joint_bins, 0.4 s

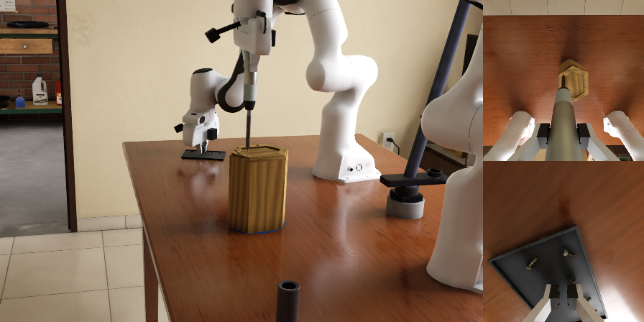R joints -72 32 30 136 -45 22 -143, 449 -641 20, 0 0 -100, -65 -76 0, 9. L joints -30 -18 61 114 16 75 25, 471 44 421, 1 0 -100, 0 -100 0, 31. Camera 859 1435 626, -25 -92 -29, -97 25 3

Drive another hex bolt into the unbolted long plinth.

122 124 131 130 132 129 122 30 128 128 128 128 128 128 128 69
